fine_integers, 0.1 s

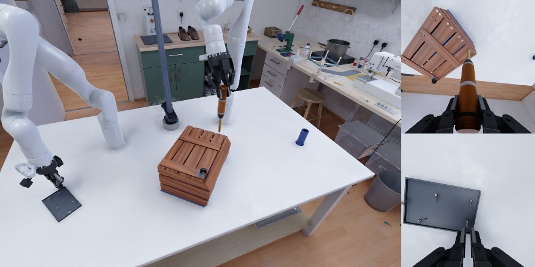R 294 -573 52, 0 0 -100, -76 -65 0, 8. L 341 153 391, 48 6 -88, -14 99 0, 31. Camera 1016 -216 807, -71 29 -64, 36 93 3
29438,-57260,5163,28557,-13045,72,799,34149,15329,39070,-1841,26352,430,3058

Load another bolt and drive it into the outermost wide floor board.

29436,-57258,4463,28022,-14155,70,900,33925,15330,38970,-1841,26353,426,107
